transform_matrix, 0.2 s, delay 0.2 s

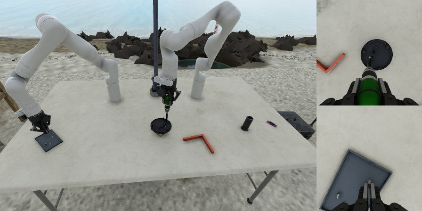R 409 -684 49, 0 1 -100, -97 25 0, 3. L 435 24 250, 0 1 -100, -57 -82 -1, 30. Camera 1085 -98 741, -78 9 -62, 9 100 2
right matrix: -0.255 -0.967 0.000 0.409 -0.967 0.255 0.014 -0.684 -0.013 0.004 -1.000 0.049; gripper: 0.003
left matrix: 0.820 -0.572 0.003 0.435 -0.572 -0.820 0.009 0.024 -0.003 -0.009 -1.000 0.250; gripper: 0.030

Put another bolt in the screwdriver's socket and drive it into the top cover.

right matrix: 0.091 -0.995 -0.029 0.415 -0.984 -0.095 0.152 -0.637 -0.154 0.015 -0.988 0.073; gripper: 0.002
left matrix: 0.820 -0.572 0.003 0.435 -0.572 -0.820 0.008 0.024 -0.002 -0.009 -1.000 0.251; gripper: 0.000
